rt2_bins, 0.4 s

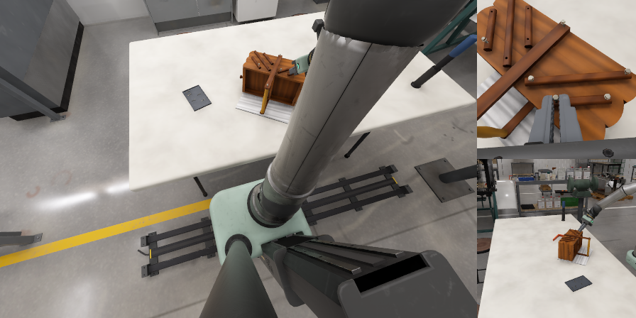R 487 -240 184, 64 9 -76, 15 -99 1, 6. Base. Camera -11 134 622, 39 -11 -91, -28 -96 0

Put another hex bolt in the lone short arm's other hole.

0 128 128 120 128 128 128 255 128 128 128
